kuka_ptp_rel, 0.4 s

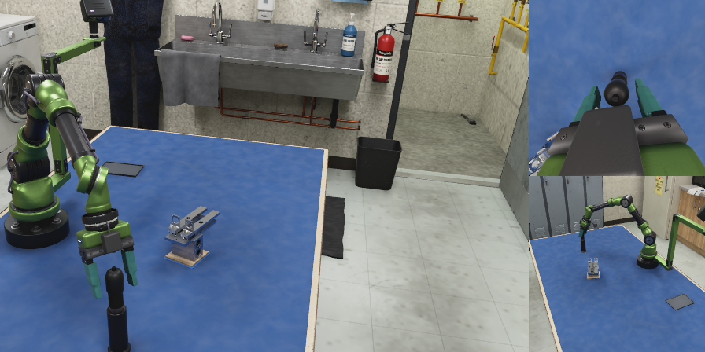R joints 39 31 -8 83 -8 54 -18, 394 -384 164, 25 -23 -94, -70 -71 0, 64. Camera 770 -1210 832, -10 90 -42, 99 14 6

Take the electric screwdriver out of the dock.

PTP_REL {A1 0.38, A2 1.93, A3 0.28, A4 0.02, A5 0.99, A6 -2.31, A7 0.33}
